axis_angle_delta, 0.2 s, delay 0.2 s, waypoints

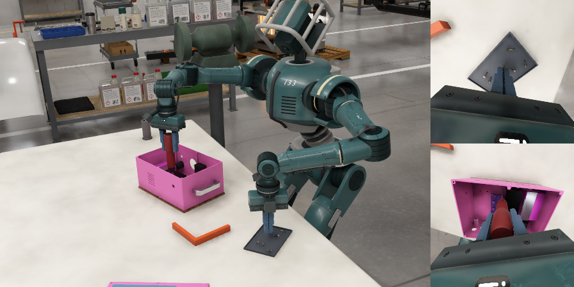R 549 -57 186, 1 1 -100, 49 -87 0, 35. L 440 357 35, 0 0 -100, -88 47 0, 2. Base. Camera 1201 1392 833, -46 -80 -38, -86 51 -5

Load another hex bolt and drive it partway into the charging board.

right position: 0.0 0.0 -0.4; rotation: 0.24 0.97 0.08 0.6; gripper: 0.0
left position: 0.0 -0.1 -0.1; rotation: 0.33 0.58 0.74 0.4; gripper: 0.0
base: 0.0 0.0 0.0
